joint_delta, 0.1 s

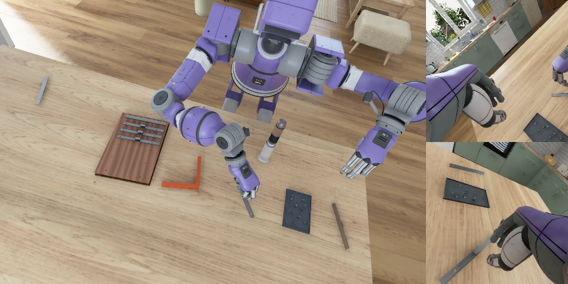R joints 96 22 -60 102 60 -75 10, 528 50 72, 0 0 -100, 54 84 0, 21, tips 15 29 125, 24 65 126, 6 65 125, -10 40 66. L joints 135 82 -69 118 91 -72 20, 488 295 293, 16 -6 -98, -93 33 -17, 15, tips 15 -32 124, 24 -62 126, 6 -62 125, -10 -40 66. Torso joints 299. Base. Camera 982 -40 902, -59 -6 -81, -27 95 13

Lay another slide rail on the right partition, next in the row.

R509487500441595517329499t500500500i500500500m500500500r500500500 Lt500500500i500501500m500499500r500500499 B500500500
